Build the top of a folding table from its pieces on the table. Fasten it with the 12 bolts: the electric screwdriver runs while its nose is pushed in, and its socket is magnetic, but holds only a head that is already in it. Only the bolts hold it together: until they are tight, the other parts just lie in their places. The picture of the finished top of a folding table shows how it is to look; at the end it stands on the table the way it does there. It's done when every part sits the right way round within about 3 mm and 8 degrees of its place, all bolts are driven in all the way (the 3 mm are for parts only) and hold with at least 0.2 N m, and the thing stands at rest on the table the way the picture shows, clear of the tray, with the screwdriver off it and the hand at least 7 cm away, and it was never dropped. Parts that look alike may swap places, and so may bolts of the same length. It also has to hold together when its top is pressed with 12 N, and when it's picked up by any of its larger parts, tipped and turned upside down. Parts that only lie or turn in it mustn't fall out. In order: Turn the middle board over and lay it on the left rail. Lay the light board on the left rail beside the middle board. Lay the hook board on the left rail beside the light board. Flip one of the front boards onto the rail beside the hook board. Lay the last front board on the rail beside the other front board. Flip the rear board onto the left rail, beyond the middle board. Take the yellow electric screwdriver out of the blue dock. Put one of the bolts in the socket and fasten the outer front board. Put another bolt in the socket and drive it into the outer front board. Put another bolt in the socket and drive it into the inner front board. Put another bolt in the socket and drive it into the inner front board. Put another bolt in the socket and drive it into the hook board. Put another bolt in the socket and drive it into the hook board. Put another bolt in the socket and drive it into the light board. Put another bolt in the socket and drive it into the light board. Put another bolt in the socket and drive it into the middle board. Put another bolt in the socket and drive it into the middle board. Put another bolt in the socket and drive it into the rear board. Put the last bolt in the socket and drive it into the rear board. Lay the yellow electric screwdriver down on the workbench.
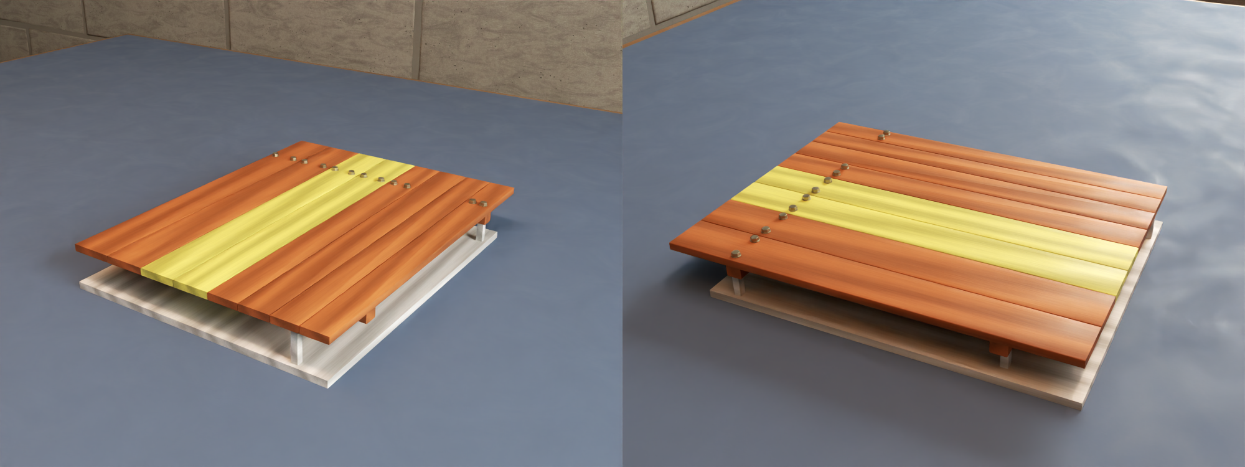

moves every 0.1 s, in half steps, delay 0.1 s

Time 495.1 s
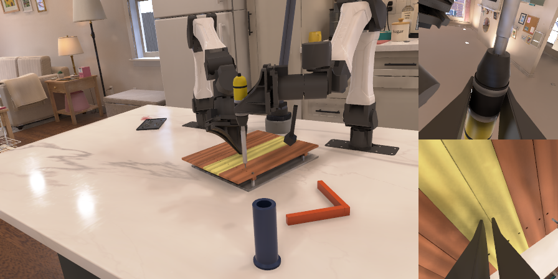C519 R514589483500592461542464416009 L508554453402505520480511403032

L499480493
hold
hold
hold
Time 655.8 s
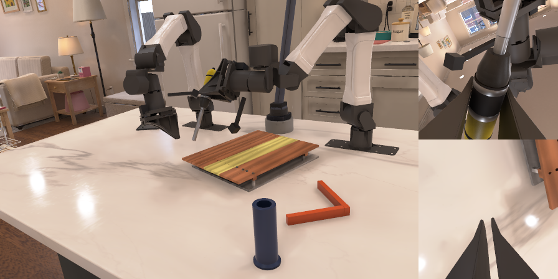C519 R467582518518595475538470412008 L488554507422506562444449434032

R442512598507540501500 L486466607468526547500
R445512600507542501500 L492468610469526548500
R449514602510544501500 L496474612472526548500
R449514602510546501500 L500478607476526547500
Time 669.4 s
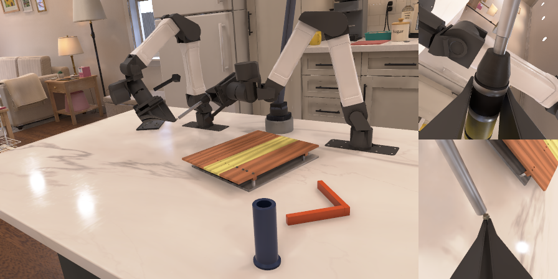C519 R466572537551564442489438422002 L491565555452510587456412485032

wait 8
R504498501
R506498503
R510496504
R511496503
R510496504 L490452501
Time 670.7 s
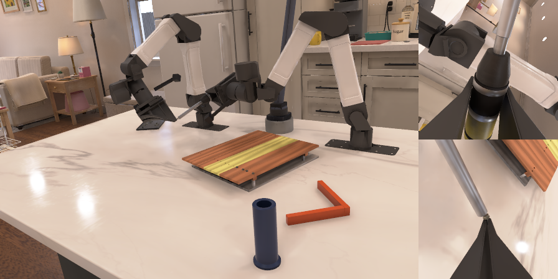C519 R466572538551564442489438422002 L491565555452510587456412485032

R510496504503500497500 L487454496501498524500
R513496504 L483454492500496523500
R513500507503498494500 L483452492501494524500
R513504510503498494500 L480450489500494525500
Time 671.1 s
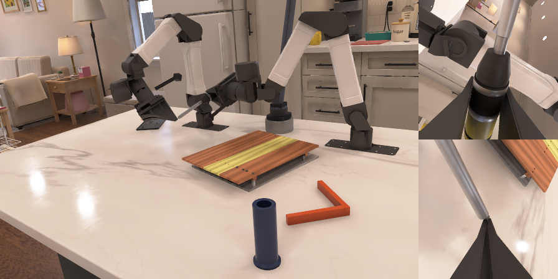C519 R467572538551564442489438422002 L491565555451509587457411485032

R511504511506498494500 L477446486500492525500
R514504511 L475444486
R516502510504498493500 L477446489
R514498508 L479450490501494524500
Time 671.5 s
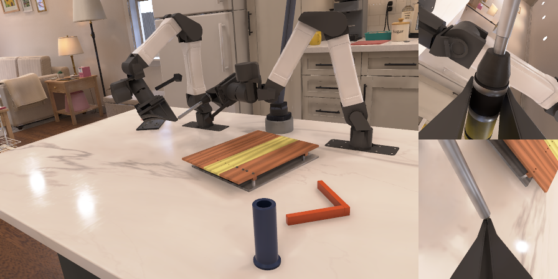C519 R467572538551564442490438422002 L491566554451510587456411485032

L479448490
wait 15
R514498508501498493500 L480450489
R513496507500496494500
R514496506500494497500
R513496507497492500500 L479450487501494521500
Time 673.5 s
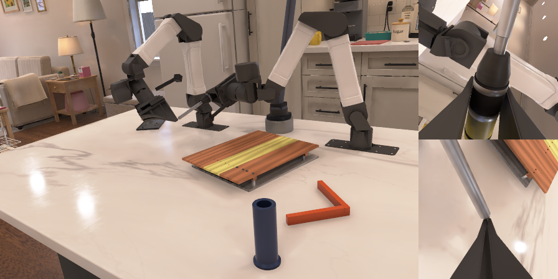C519 R467572538551564442491437423002 L491566555451510587456411485032

R511494506494490503500
R513492504493488504500 L479452487500494520500
R513492504497488503500 L479452487496496518500
R513492504503488503500 L480452486490498516500
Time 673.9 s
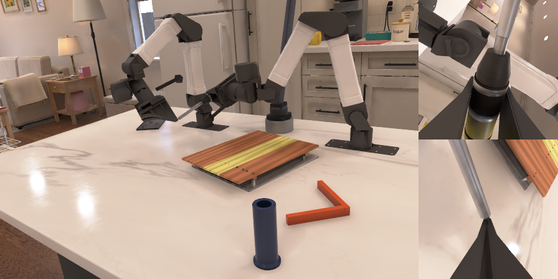C519 R467572538551563442498433426002 L491566555452510587456411486032

R516490504508488503500 L480450486486500514500
R517490506516490501500 L482450487483502511500
R517492508521490501500 L480448489483504511500
R517490508521490501500 L479446490484504513500
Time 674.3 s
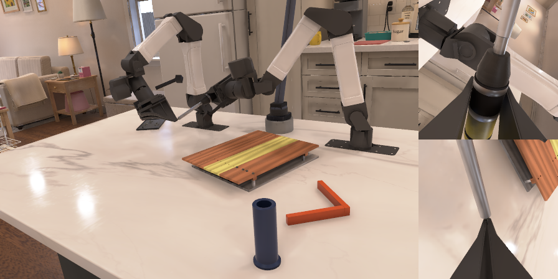C519 R467572538550569448509436424002 L492567555457521588451413497032

R516492507521490501500 L480446492483504514500
R518494507523490500500 L480446492483506514500
R518496510524490501500 L479446493484506513500
R518494510524490501500 L476444493486506514500
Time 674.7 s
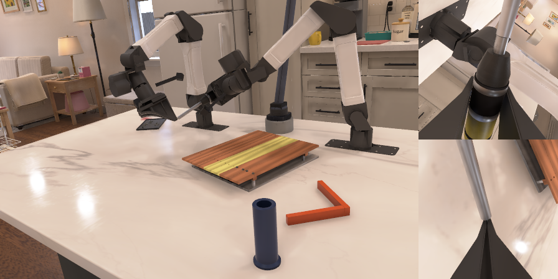C519 R467572538548578460518446418001 L493567554465535587446417511032

R516494510524490501500 L475444494484508516500
R514496511524490501500 L472448494484508516500
R514496511524492501500 L472450494484508516500
R514496511524492501500 L469452494486506517500
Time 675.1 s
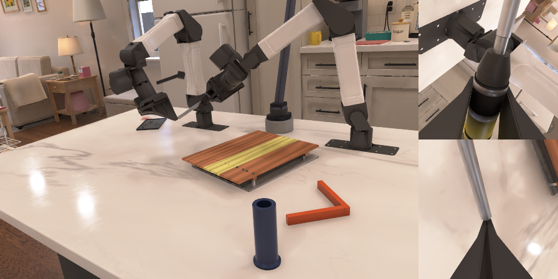C519 R468572539545585473526458413001 L495566554474547584441423524032

R516496513524492501500 L466454494492504520500
R514496514521492501500 L463454494497500525500
R517494514 L462456496501498530500
R518492516508498492500 L459456496504494530500
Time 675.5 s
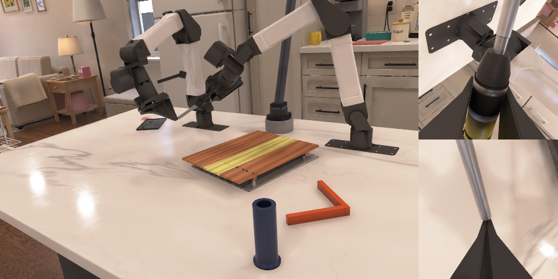C519 R468572539541590485533470411002 L495566553479553582439428532032

R521492516506502486500 L460454494506494531500
R524490516503502483500 L463454494507494530500
R524492513501502484500 L470456499506498525500
R521492510500504486500 L477456503506500523500
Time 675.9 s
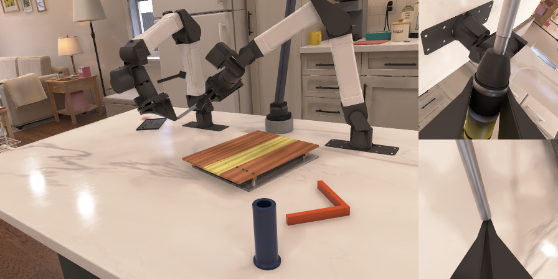C519 R467573539541590485533470410002 L495566554477550583440425528032

R514492506499504490500 L484454507507502518500
R506494500496502496500 L490456510507504516500
R497498494496500501500 L492456511508506514500
R492500492493502504500 L494456514
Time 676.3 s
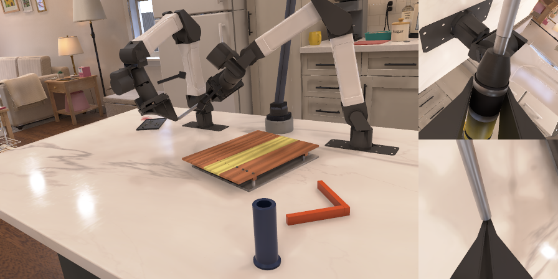C519 R468573539543589483531468411002 L496566555478549584439425527032

R487502490492502506500
R487504487
R487504487492500506500 L496456513
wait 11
R489502489493502504500 L493456513
R492502492494502503515 L492456511508504514500
R492502492496500504514
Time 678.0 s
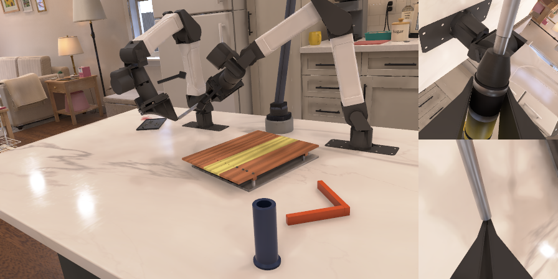C519 R467573539542589482531467411002 L495566554477549584439425527032

hold
hold
hold
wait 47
R489502492
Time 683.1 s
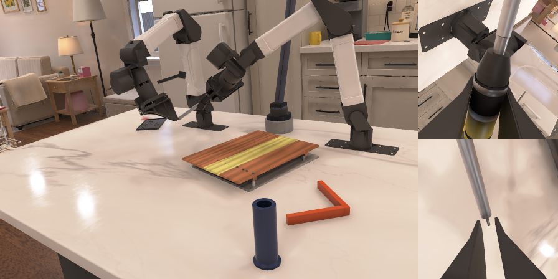C519 R467573539542589482531467411016 L496566555477549584439426527032

R489500492 L493456513
R486498492 L496454516
R484498493497500503500 L496452516
R484498493500500500500 L497448508509502517500
R486496494 L496444499510496516500
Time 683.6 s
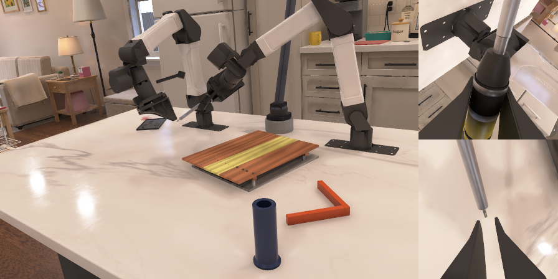C519 R466572539541589481531466411016 L497566555478549584438426527032

R489496497 L496440484514490511500
R493496496500498500495 L493436465517482508500
R499498484501496501500 L489432438520472506500
R503502472500494503500 L484428419524464501500
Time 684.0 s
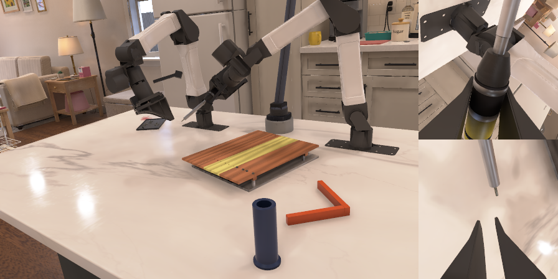C519 R464572538542589481531466411011 L498564551472546585433428517032

R510508453497488506500 L486424407528460500500
R517512438494484508500 L489424401530458499500
R527516419493482510500 L491430395533458499500
R538518408490480510503 L490434394535458499500
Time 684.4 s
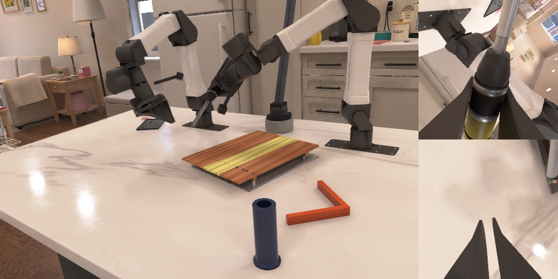C519 R466573529540590482539466414011 L498558532452537580424437484032

R547518405490478510500 L491438390535458499500
R551516409490478510496 L494436390534460500500
R558516414489480508500 L496438388534462503500
R565518415489480506500 L500440387535462504500
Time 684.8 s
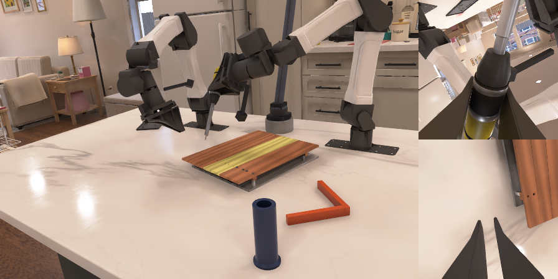C519 R475576512537591482553463423012 L497553510432526568428456446032

R572518419489482506500 L503442387534464506500
R575518422489482506500 L504440388533466507500
R571520435490484504500 L506444393531468508500
R564526445492486503500 L506456393530470510500
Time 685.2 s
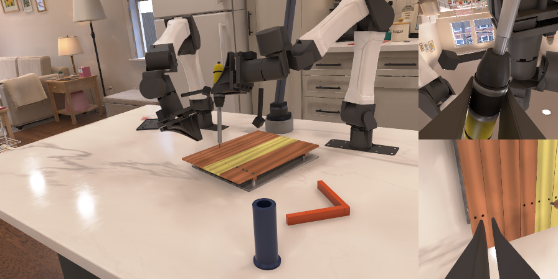C519 R488579496536591480564460434009 L498549488416516552446481418032

R551530463494490503500 L507472402525476508500
R538532473497494503500 L508484418520482508500
R523534483499496504500 L507490439513488510500
R507534493 L504494456507492510500
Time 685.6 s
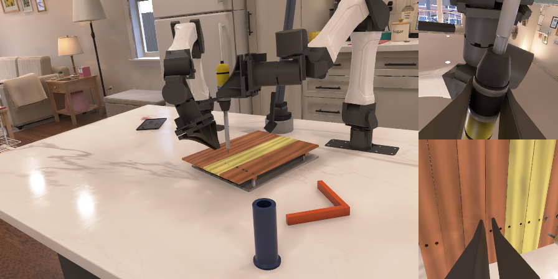C519 R499584488537591479569458441009 L500548469407507537463503407032

R499532499501500504500 L500490475
R499530504506500506500 L499486487494500511500
R493538507508500506500 L497480494492500511500
R492546508510500507500 L497474494
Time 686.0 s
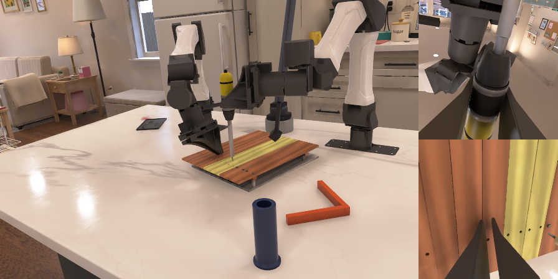C519 R500587487535591479570459442009 L501552463406505534467510406032

R493550510511500508500
R492552511
hold
R492554511
R492554511513500510500
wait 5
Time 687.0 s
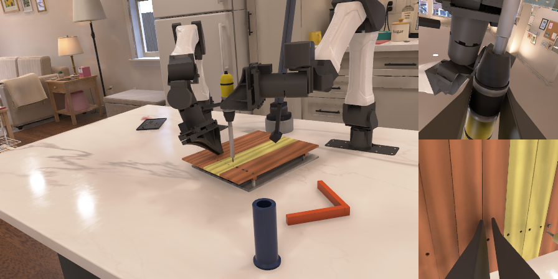C519 R500587487535591479570460442009 L501552463406505534467510406032

hold
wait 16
L496472496
L494476494
L494482492
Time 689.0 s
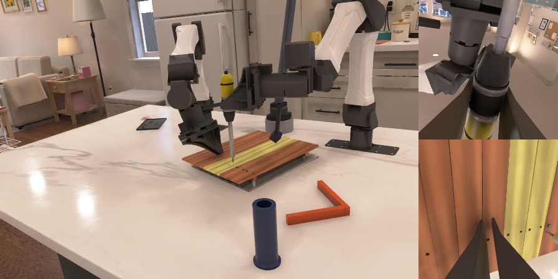C519 R500587487535591479570460442009 L501553463406505534467510406032

L494486494
L497488492
hold
hold
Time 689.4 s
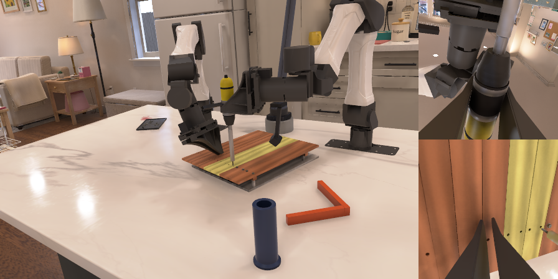C519 R500587487535591479570460442009 L501555463406505534467510406032

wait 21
L496470496
L496470496489500511500
L497470494
hold
L497474494492500511500
L497476497493500510500
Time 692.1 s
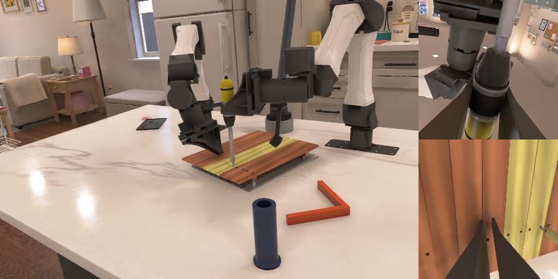C519 R500587487535591479570460442009 L501555463406505534467510406032

L497488500494500506500
L500500497497500503500
L500502497499500501500
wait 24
L500502500
L501496501
L503490506499502501500
L504488507500502503500
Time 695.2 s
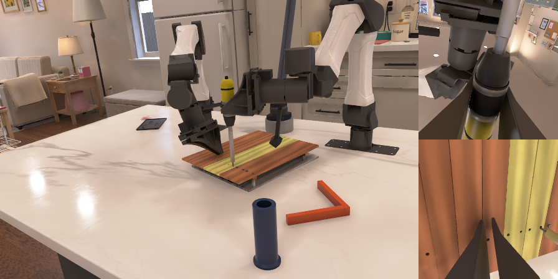C519 R500587487535591479570460442009 L501555463406505534467510406032

L503484506499502504500
L501482504
L501484501
L499488501497500503500
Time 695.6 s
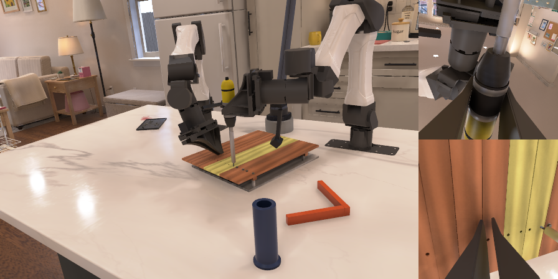C519 R500587487535591479570460442009 L502556464406505534467510406032

L496492499
L499490496
hold
hold
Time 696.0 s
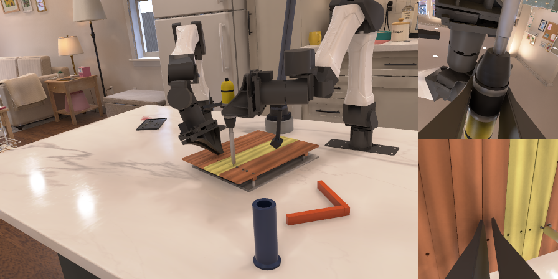C519 R500587487535591479570460442009 L501557463406506533467510406032

hold
hold
hold
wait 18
L500496500499500501500
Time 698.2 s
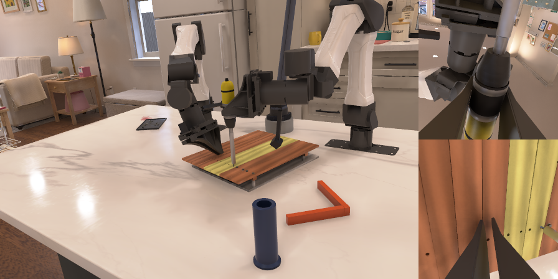C519 R500587487535591479570460442009 L501557463406506534467510406032

L501508501501500499500
L504520501504500496500
L507526504507500493500
L508536506510500490500
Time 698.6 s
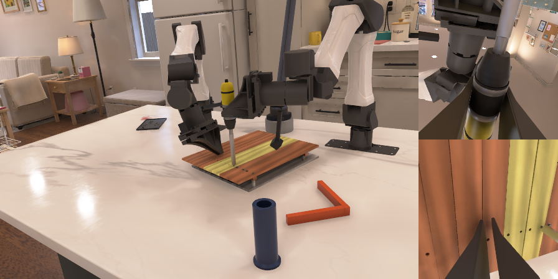C519 R500587487535591479570460442009 L501558463406506534467511406032

L510546510513500487500
L513558507514500483500
L513568513517500480500
L516578513520500477500
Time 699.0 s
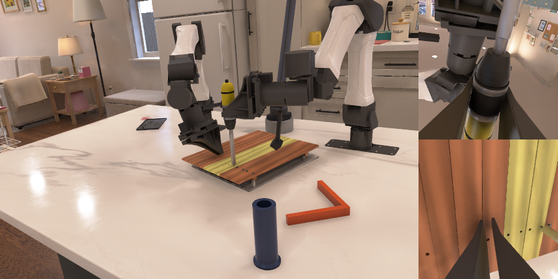C519 R500587487535591479570460442009 L501558463406506533467511406032

L520588511523498475500
L520590514523498472500
hold
L521590510524498470500
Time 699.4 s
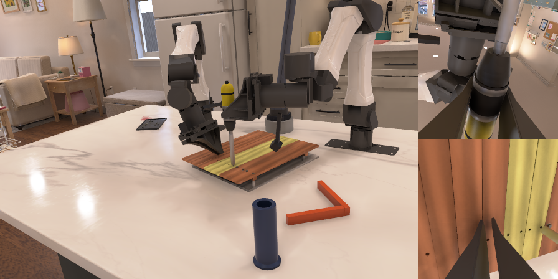C519 R500587487535591479570460442009 L501559464406506534467510406032

hold
hold
hold
hold
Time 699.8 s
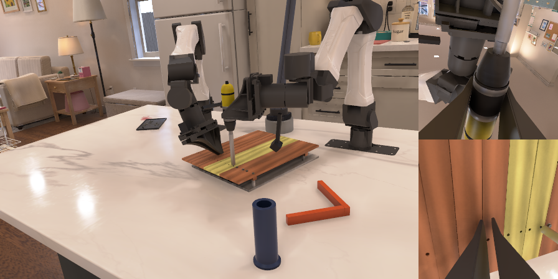C519 R500587487535591479570460442009 L501559463406506534467510406032

hold
hold
hold
hold
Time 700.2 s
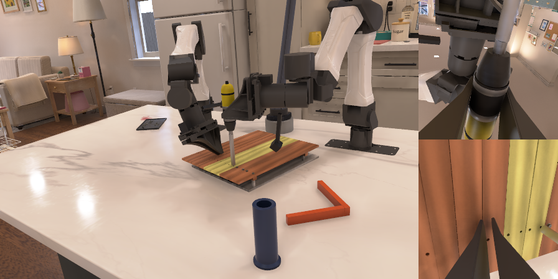C519 R500587487535591479570460442009 L501559463406506534467510406032

L520592514
hold
hold
L523590511
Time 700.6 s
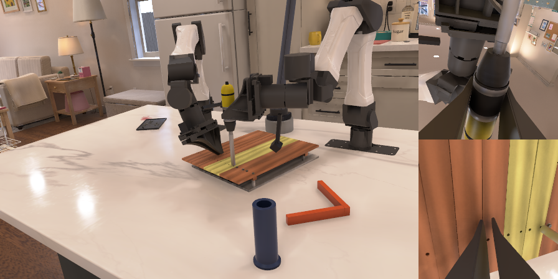C519 R500587487535591479570460442009 L501559463406506534467510406032

hold
hold
hold
hold
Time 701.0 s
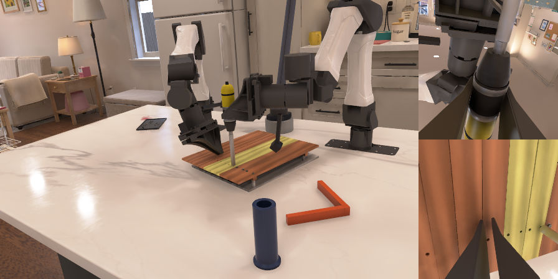C519 R500587487535591479570460442009 L501559463406506534467510406032

hold
L520592514
hold
hold
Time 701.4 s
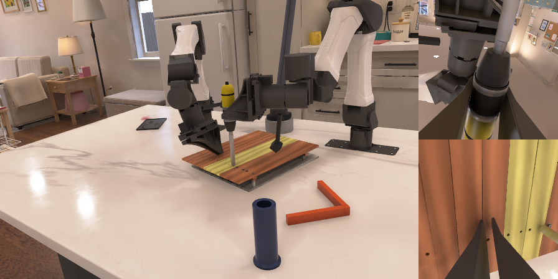C519 R500587487535591479570460442009 L501559463406506534467510406032

hold
L521590513524498470500
L520592514
hold
